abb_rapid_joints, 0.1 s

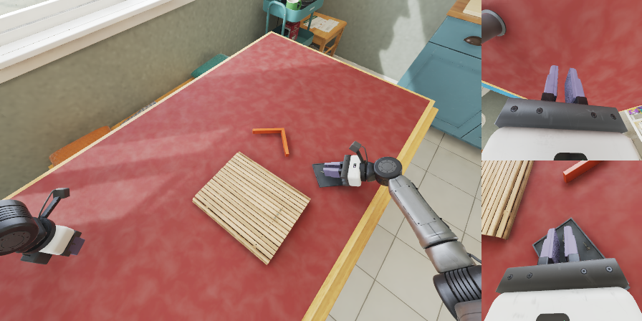R joints 33 43 -35 68 110 -60 101, 600 -316 34, 34 79 -50, 92 -40 0, 12. L joints 64 89 -83 129 77 -76 33, 330 420 129, 0 0 -100, -15 -99 0, 16. Torso joints 385. Base. Head 0 58. Camera 229 0 680, 54 0 -84, 0 -100 0
T_ROB_R: MoveAbsJ [33.3,42.8,-35.0,68.5,110.2,-59.6,101.3], vmax, fine, tool0;
T_ROB_R: g_MoveTo 12.2;
T_ROB_L: MoveAbsJ [64.0,88.7,-82.9,129.3,77.1,-76.0,33.3], vmax, fine, tool0;
T_ROB_L: g_MoveTo 15.8;
Set_torso [384.5];
Set_base [0.0,0.0,0.0];
Set_head [-0.3,57.6];

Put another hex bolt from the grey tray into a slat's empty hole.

T_ROB_R: MoveAbsJ [33.3,41.7,-35.2,67.6,109.7,-58.7,101.1], vmax, fine, tool0;
Set_base [0.1,0.1,0.0];
Set_head [-0.4,57.6];
